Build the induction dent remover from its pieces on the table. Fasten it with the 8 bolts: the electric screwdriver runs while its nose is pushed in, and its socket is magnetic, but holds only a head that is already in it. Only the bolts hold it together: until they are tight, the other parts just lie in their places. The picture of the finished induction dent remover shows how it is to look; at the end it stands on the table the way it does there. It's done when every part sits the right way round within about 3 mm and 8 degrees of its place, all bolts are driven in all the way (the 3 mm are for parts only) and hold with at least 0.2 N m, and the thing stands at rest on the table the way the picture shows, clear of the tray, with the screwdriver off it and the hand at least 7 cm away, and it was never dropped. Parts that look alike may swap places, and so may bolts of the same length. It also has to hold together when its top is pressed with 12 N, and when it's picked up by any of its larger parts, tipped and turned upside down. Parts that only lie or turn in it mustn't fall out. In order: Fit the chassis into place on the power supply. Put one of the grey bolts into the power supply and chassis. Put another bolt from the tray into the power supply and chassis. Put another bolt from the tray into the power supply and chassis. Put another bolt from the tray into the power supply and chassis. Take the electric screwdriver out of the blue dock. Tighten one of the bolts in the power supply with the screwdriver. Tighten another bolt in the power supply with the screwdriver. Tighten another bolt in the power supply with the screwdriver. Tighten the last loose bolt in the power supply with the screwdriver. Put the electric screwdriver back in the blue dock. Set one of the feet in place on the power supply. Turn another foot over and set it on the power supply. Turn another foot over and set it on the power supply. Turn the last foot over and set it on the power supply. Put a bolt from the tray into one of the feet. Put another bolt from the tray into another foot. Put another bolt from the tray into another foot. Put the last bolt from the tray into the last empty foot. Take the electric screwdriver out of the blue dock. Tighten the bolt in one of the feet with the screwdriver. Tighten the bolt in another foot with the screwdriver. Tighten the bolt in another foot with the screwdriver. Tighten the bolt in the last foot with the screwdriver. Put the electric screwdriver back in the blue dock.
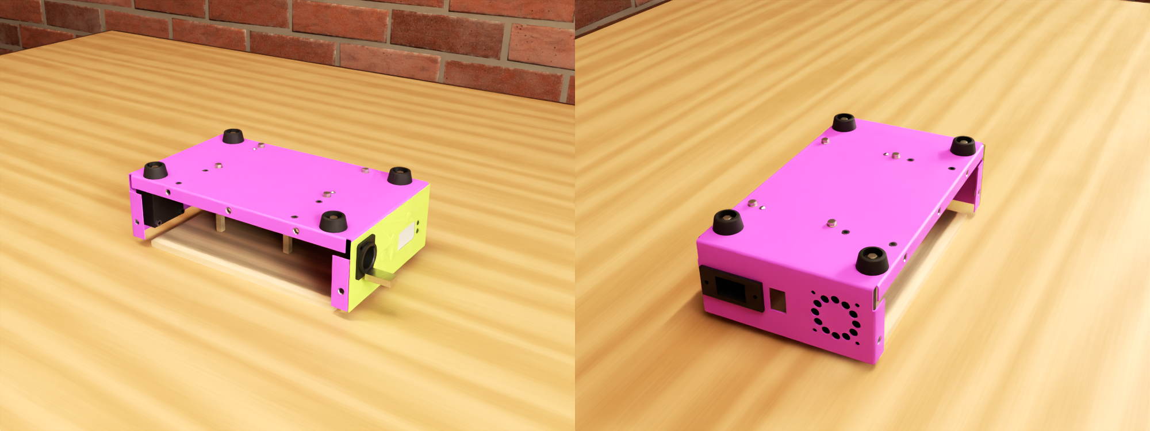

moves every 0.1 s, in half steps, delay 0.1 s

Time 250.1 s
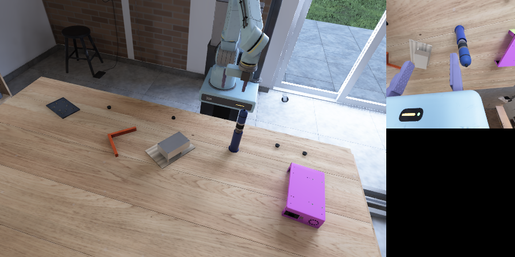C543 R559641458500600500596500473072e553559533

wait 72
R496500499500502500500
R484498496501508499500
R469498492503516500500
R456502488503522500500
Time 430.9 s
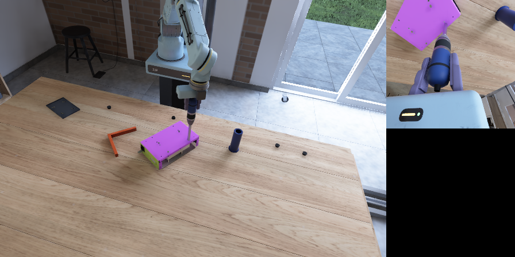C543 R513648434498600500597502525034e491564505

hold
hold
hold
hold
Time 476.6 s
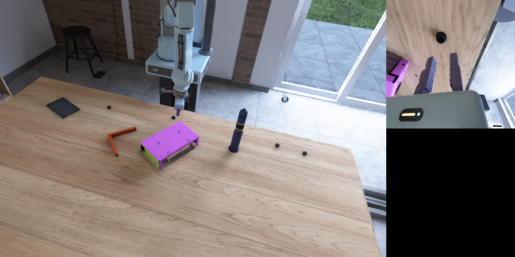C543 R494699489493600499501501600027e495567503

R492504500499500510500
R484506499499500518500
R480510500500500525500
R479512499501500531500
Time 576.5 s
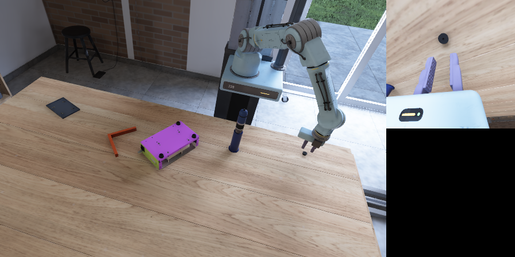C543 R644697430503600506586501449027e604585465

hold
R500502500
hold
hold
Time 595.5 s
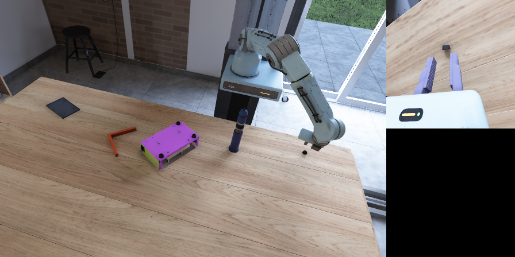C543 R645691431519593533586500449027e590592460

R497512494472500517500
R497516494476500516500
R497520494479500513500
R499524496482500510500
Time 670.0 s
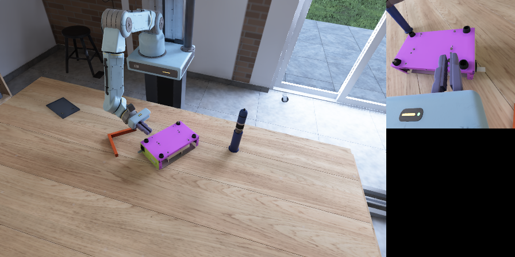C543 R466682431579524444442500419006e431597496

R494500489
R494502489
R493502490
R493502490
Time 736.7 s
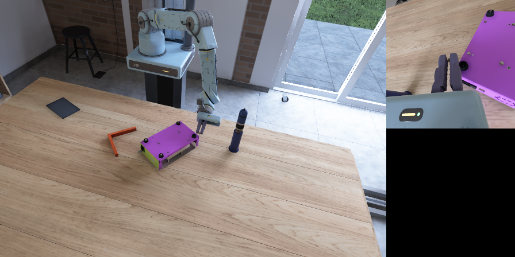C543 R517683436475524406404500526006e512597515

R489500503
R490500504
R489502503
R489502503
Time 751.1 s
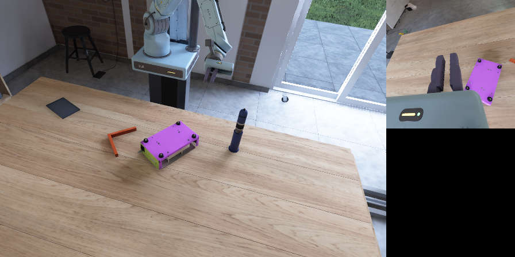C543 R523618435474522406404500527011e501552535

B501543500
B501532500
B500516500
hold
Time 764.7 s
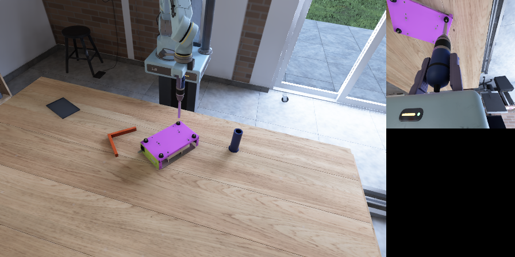C543 R497638462499600500527500596034e480542527

R499508501
R497508503
R497508503
R499508501
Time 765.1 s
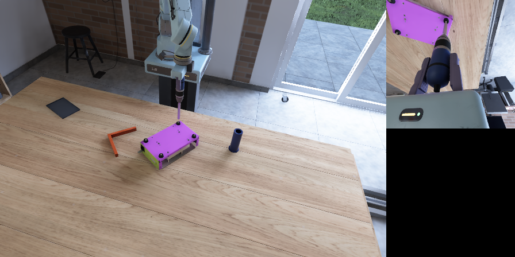C543 R497641462499600500527500596034e480543527

R500508500
R500508500
R500508500
R500508500
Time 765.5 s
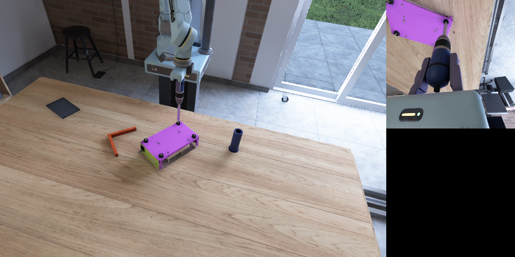C543 R497643462499600500527501596034e480543526

R500508500
R499506501
R499506501
R500506500
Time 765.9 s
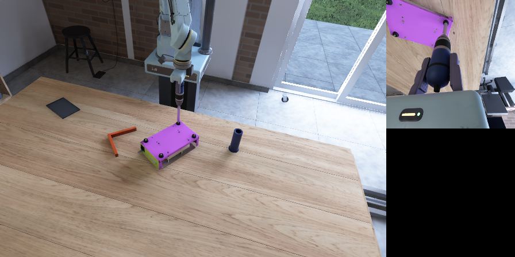C543 R497645462499600500527501596034e480544525

R500504500
R501506501
R501508501
R501508501
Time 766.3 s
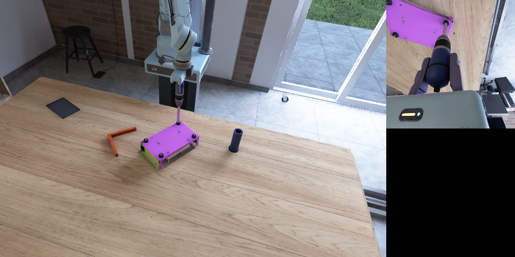C543 R497645462499600499527501596034e480544524

R500508500
R500508500
R500508500
hold
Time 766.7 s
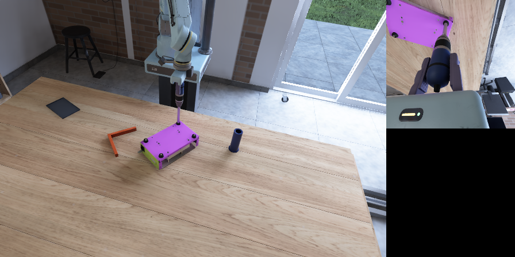C543 R497646462499600499527501596034e480544524

hold
R500506500
hold
hold
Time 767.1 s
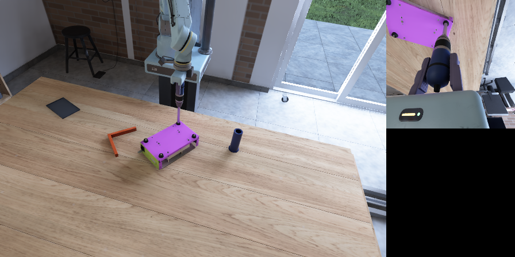C543 R497646462499600499527501596034e480544524

R500506500
R500508500
hold
hold
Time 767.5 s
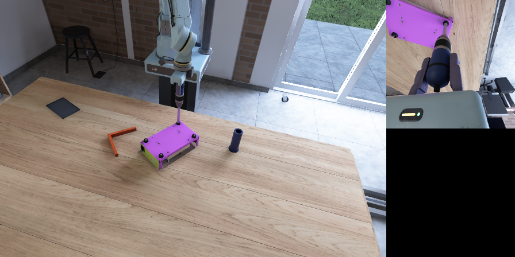C543 R497646462499600499527501596034e480545524

hold
hold
R500508500
hold
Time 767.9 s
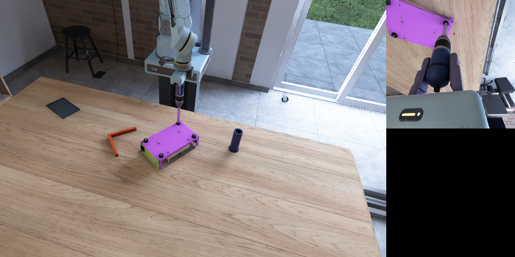C543 R497647462499600499527501596034e480545524

hold
hold
hold
hold
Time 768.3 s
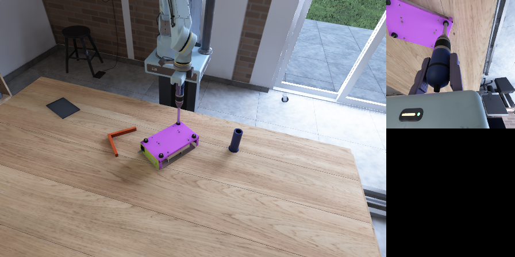C543 R497647462499600499527501596034e480545524

hold
hold
R500508500
hold
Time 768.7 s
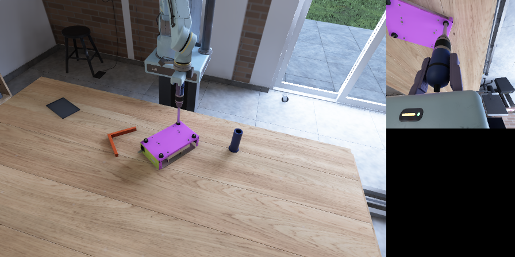C543 R497647462499600499527501596034e480545524

hold
hold
hold
R500508500
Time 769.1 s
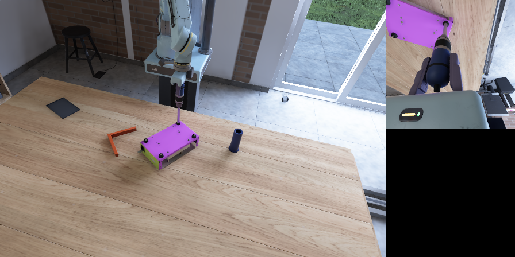C543 R497647462499600499527501596034e480545524

hold
hold
hold
hold
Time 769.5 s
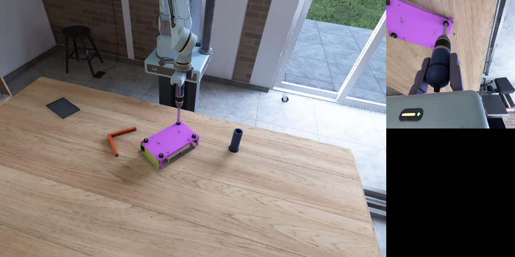C543 R497647462499600499527501596034e480545523

R500508500
hold
hold
hold
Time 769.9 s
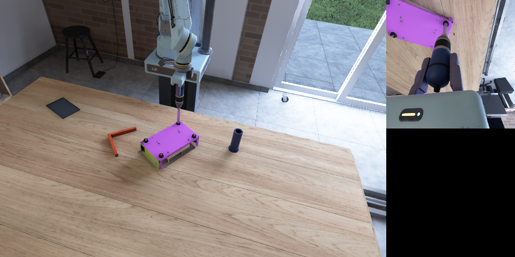C543 R497647462499600499526501596034e480545523

hold
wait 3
R500502500
R500496500
R500488500
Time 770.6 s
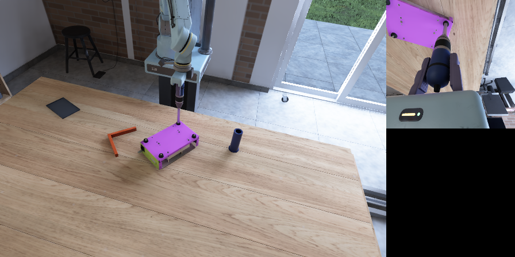C543 R497647462499600499527501596034e480545524

R500480500
R497468497500502500500
R490466490500504500500
R480470481500510500500
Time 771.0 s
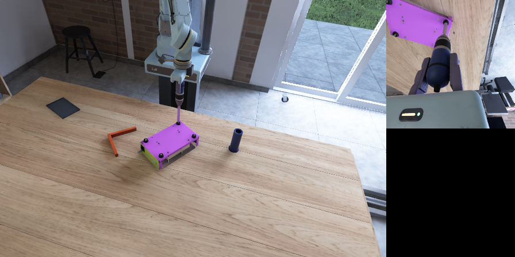C543 R497643462499600500527500596034e480544525

R470478471500514500500
R463482461500518500500
R455486454500522500500
R451488450500524500500
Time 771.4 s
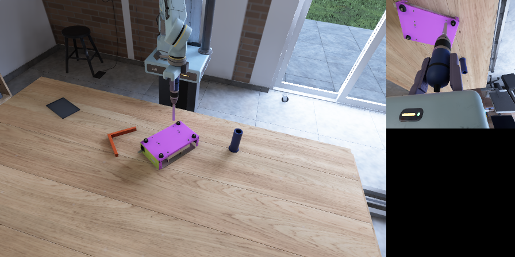C543 R491638456499600500536500593034e478545524

R448492447500526500500
R445494444499526501500
R450496446499526501500
R455496451499524499500
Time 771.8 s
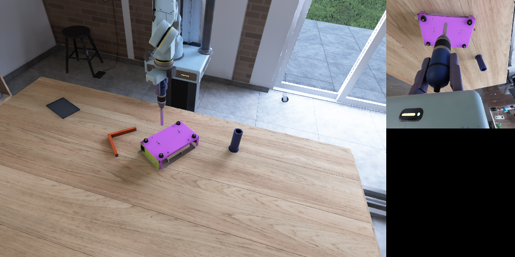C543 R478636443499600500556500583034e474552515

R461498457499520499500
R465500464499516501500
R471502469499514501500
R477504475500512500500
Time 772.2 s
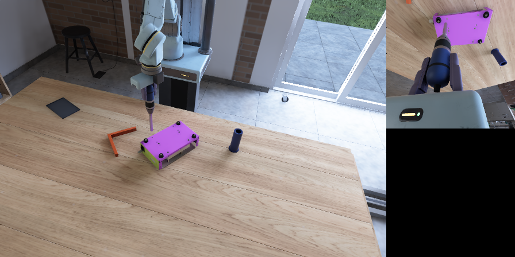C543 R470636434499600500567500574034e471557510

R483504483500508500500
R490504490500506500500
hold
hold
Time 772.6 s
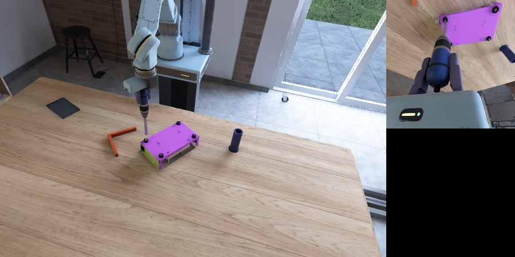C543 R467638430500600500572500570034e470560507

hold
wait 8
R500502497501500501500
R501510493506500503500
R501516490507500504500
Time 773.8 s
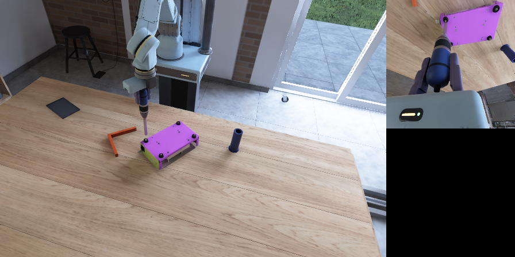C543 R467638430500600501572500570034e470560507

R500518492
R501514496
hold
hold
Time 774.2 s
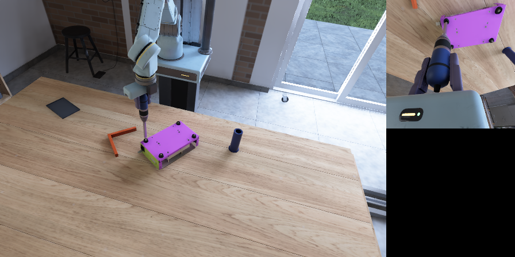C543 R467642429498600504572499570034e471564504

hold
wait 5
R499500501
R499506501
R500508503
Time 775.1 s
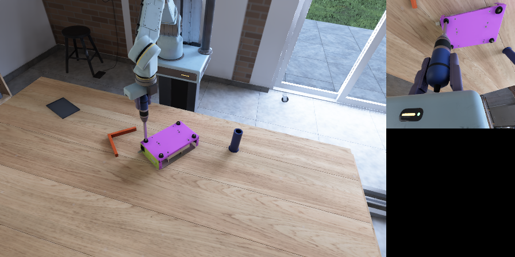C543 R467642429498600504572499570034e471564504

R501508501
R500506500
R500508500
R500506500
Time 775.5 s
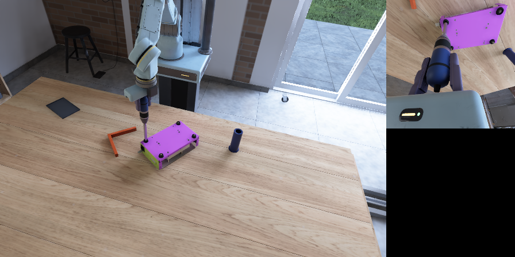C543 R467644429498600504572499570034e471565503

R501504501
R500504500
R500506500
hold
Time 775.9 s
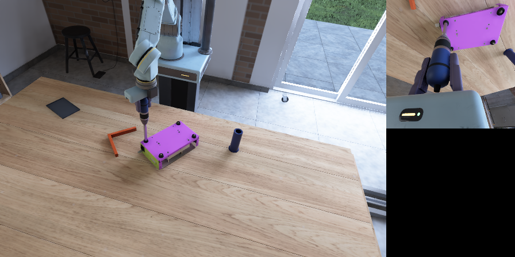C543 R467645429498600504572499570034e471565503

R499508501
hold
hold
hold
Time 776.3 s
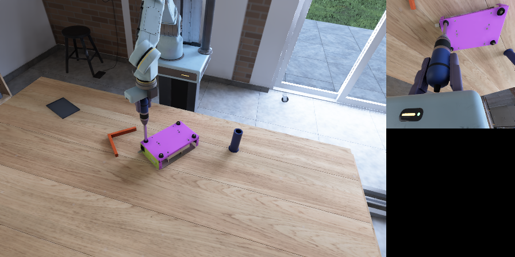C543 R467646429498600504572499570034e471565503

hold
hold
R497506503499500499500
R496504507496500499500
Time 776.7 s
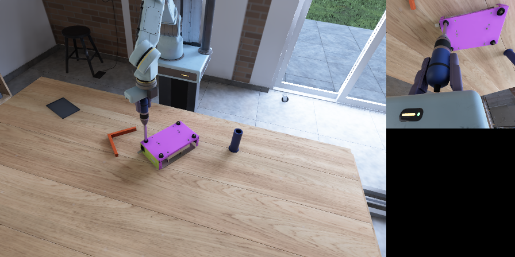C543 R467646429498600504572499570034e471565503

R496504510494500497500
R496506510
R497508503499500499500
hold
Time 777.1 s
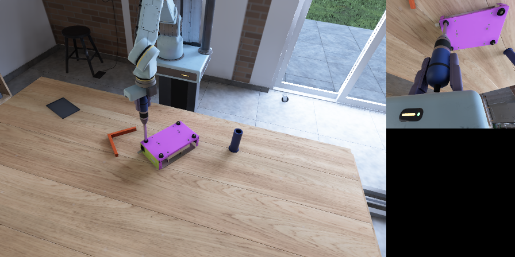C543 R466646431499600500572501570034e470562505

R500508500
hold
hold
R499508501
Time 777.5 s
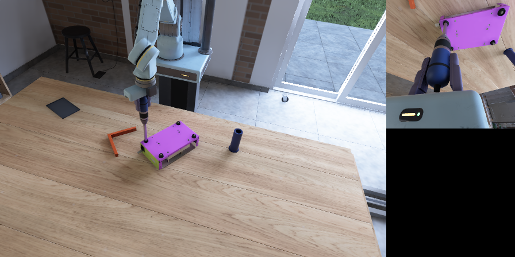C543 R466646431499600500572501570034e470562505

hold
hold
hold
hold
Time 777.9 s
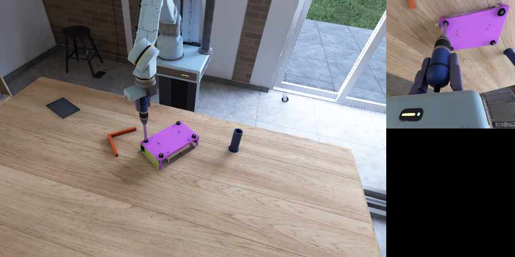C543 R466646431499600500572501570034e469562506

R499508499
hold
hold
hold
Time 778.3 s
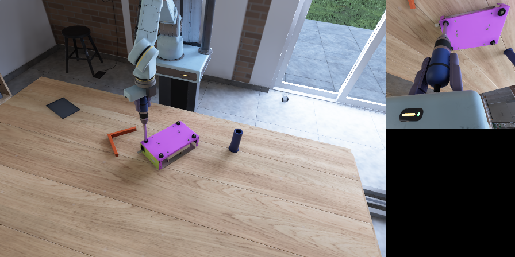C543 R466646431499600500572500570034e469563505

R499508501
hold
hold
hold
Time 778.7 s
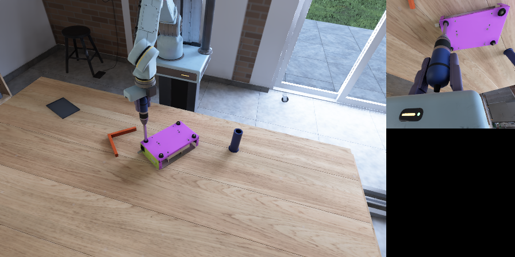C543 R466647431500600500572501570034e469562505

hold
R500508500
hold
hold
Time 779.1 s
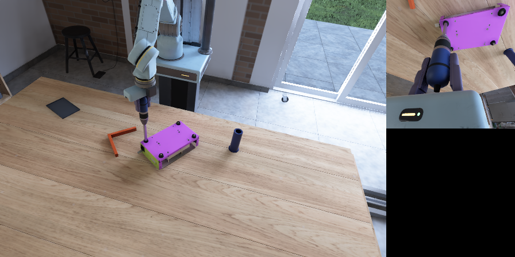C543 R466647431499600500572501570034e469563505

hold
R497508500
hold
R500508500
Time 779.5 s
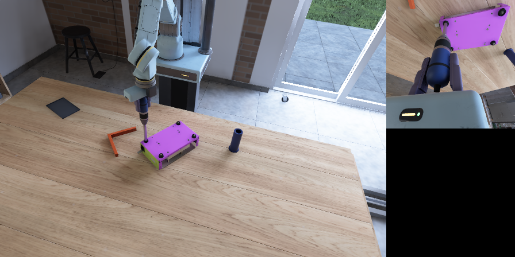C543 R466647431500600500572500570034e469563505

R500510500
hold
hold
hold
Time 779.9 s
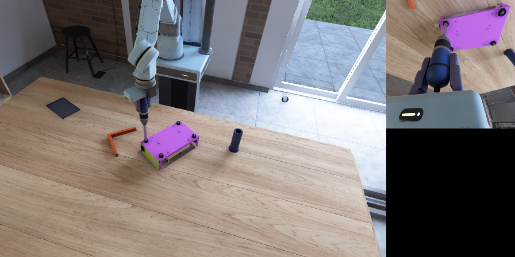C543 R466647431499600500572501570034e469563505

hold
hold
hold
hold
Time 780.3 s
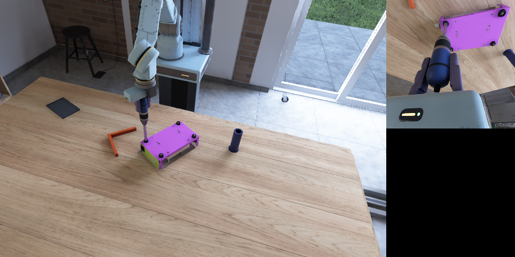C543 R466647431499600500571500570034e469563505

hold
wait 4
R500502500
R500494500
R500484500
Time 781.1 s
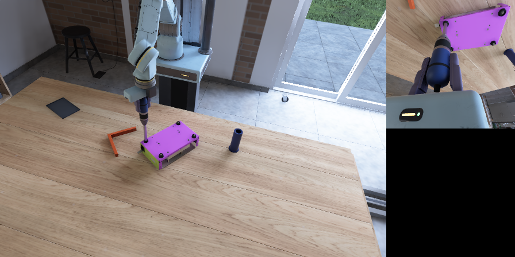C543 R466647431499600500572500570034e469563505

R500474500
R504462496500494500500
R511464488500488500500
R521470476500482500500
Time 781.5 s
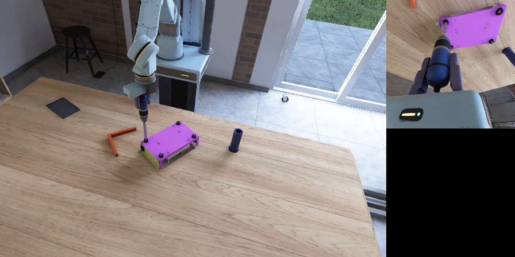C543 R467641430500600500569500572034e470562506

R532476467500474500500
R539484460500468500500
R542490457499464501500
R537494458499466501500
